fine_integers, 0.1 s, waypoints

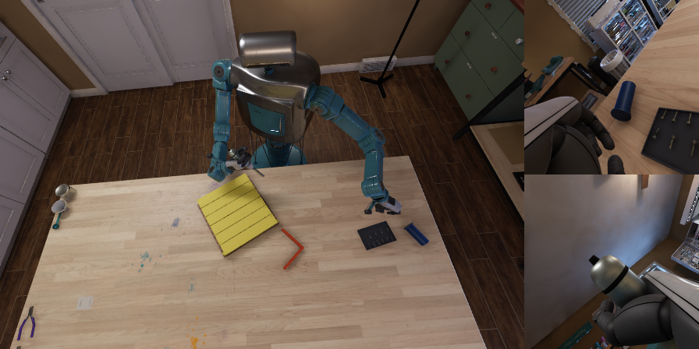R 389 43 304, -87 30 39, 47 74 48, 0, tips 35 63 103, 20 37 69, 5 36 69. L 335 672 91, -1 5 -100, 22 -97 -5, 3, tips 18 -34 106, 18 -60 108, 6 -43 74. Base. Camera 850 386 1157, -38 -25 -89, -44 90 -6
38887,4328,30409,1250,-12015,-7739,0,3545,6333,10289,2008,3667,6948,550,3603,6863,33478,67214,9128,-30709,-3461,89,259,1769,-3408,10613,1830,-6021,10793,617,-4313,7426,0,0,0

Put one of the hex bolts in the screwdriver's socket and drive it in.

38910,4274,30537,1235,-12129,-7763,0,3471,6474,10196,2169,4548,5823,567,4600,5652,35046,67220,7712,-30785,-4588,147,360,1729,-3275,10583,1821,-6022,10796,614,-4320,7445,-33,50,2
